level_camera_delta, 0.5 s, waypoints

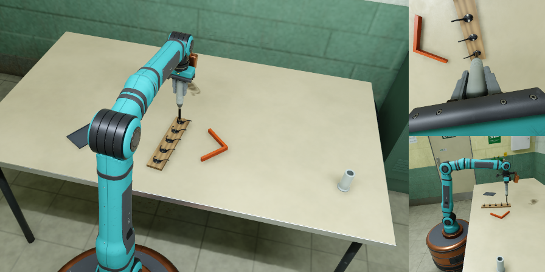R -45 1004 1263, 0 100 1, -94 0 34, 30. Base. Camera 1199, 4 71 71, 100 -5 0

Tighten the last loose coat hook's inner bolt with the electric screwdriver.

R501520499500500500471
